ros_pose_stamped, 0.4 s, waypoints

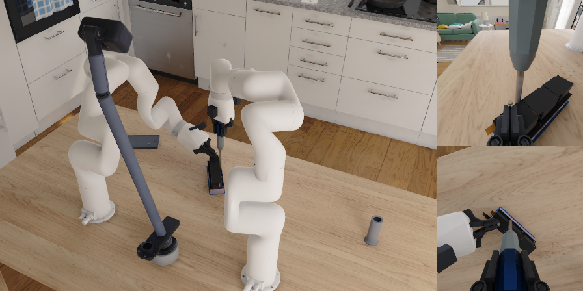R 465 22 226, 0 1 -100, -25 -97 -1, 29. L 484 76 80, -8 -92 -38, -100 8 0, 2. Camera -847 -647 1240, 71 37 -60, 46 -89 0
right_pose: {position: {x: 0.4646, y: 0.0225, z: 0.2261}, orientation: {x: -0.992, y: 0.128, z: 0.001, w: 0.003}}
right_gripper: {position: 0.0286}
left_pose: {position: {x: 0.4839, y: 0.0756, z: 0.0800}, orientation: {x: 0.562, y: -0.610, z: 0.377, w: 0.412}}
left_gripper: {position: 0.0019}

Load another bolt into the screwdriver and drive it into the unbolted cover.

right_pose: {position: {x: 0.4647, y: 0.0226, z: 0.2231}, orientation: {x: -0.992, y: 0.128, z: 0.002, w: 0.003}}
right_gripper: {position: 0.0000}
left_pose: {position: {x: 0.4833, y: 0.0775, z: 0.0761}, orientation: {x: 0.563, y: -0.611, z: 0.375, w: 0.412}}
left_gripper: {position: 0.0000}
